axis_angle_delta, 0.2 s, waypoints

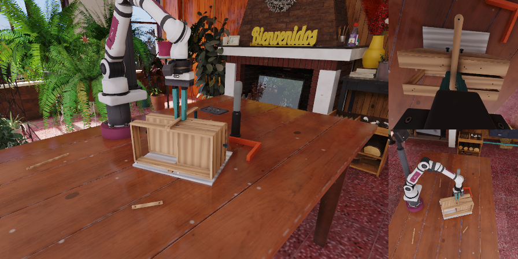R 413 12 169, -1 0 -100, 93 37 -1, 14. Camera 954 -446 395, -67 65 -36, 69 72 -1

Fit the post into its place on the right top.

position: -0.1 -0.1 -0.2; rotation: -0.97 -0.21 -0.13 0.2; gripper: 0.0
